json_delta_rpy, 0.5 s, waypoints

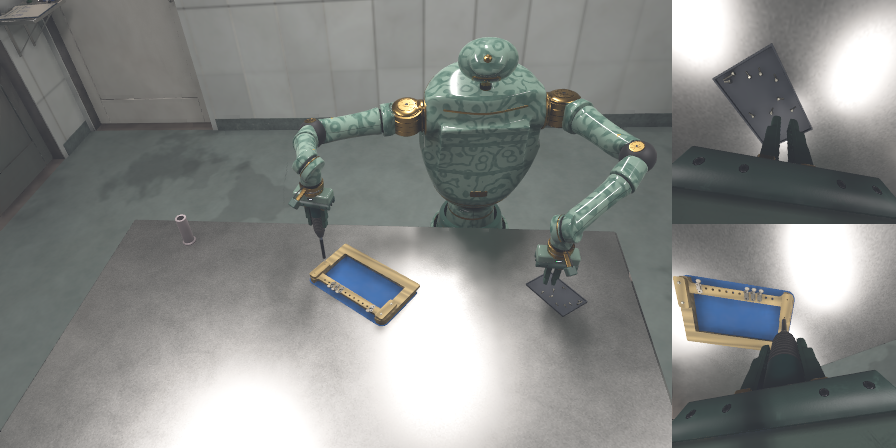R 452 -518 216, 2 0 -100, -28 -96 0, 35. L 551 159 53, -2 -5 -100, -12 -99 5, 11. Base. Camera 1647 -253 1282, -74 -13 -66, -8 99 -11

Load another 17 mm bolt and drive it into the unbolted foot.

{"right": {"position": {"x": -0.4, "y": 1.0, "z": -3.3}, "grip": 0.23}, "left": {"position": {"x": 7.7, "y": 16.4, "z": -4.0}, "rotation": {"roll": 3.4, "pitch": -1.2, "yaw": -6.3}}, "base": {"forward": 0.0, "left": 0.5, "turn_left": 0.0}}
